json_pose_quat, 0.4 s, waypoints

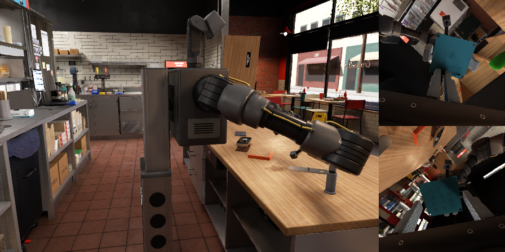R 530 -9 1009, 26 97 0, -84 22 50, 82. L 541 11 1041, -25 -97 -1, 84 -21 -50, 7. Base. Camera -178 -1043 1272, 19 96 -19, 98 -19 0
{"right": {"position": [0.530, -0.009, 1.009], "rotation": [0.432, -0.270, 0.652, 0.561], "gripper": 0.082}, "left": {"position": [0.541, 0.011, 1.041], "rotation": [0.274, 0.429, 0.566, -0.649], "gripper": 0.007}, "base": [0.000, 0.000, 0.000]}

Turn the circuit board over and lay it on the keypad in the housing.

{"right": {"position": [0.526, -0.021, 1.009], "rotation": [0.429, -0.274, 0.653, 0.560]}, "left": {"position": [0.542, 0.010, 1.041], "rotation": [0.275, 0.429, 0.565, -0.649], "gripper": 0.000}, "base": [0.000, 0.000, -0.001]}
